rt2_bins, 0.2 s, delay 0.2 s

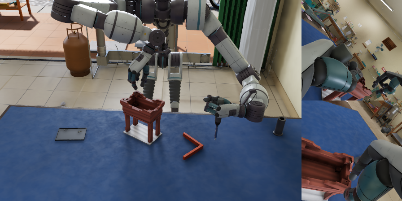R 527 -95 1006, -2 -2 -100, 66 -75 0, 9, tips 21 37 153, 24 79 155, 8 54 93. L 619 224 986, -51 -86 3, -86 51 -7, 0, tips 47 -80 125, 30 -52 80, 8 -50 81. Base. Camera 1868 71 1803, -83 -7 -55, -8 100 0

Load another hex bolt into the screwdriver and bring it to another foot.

0 134 134 120 126 126 128 236 128 128 128 128 128 128 128 128 128 128 128 128 128 128 128 255 128 128 128 128 128 128 128 128 128 128 128 128
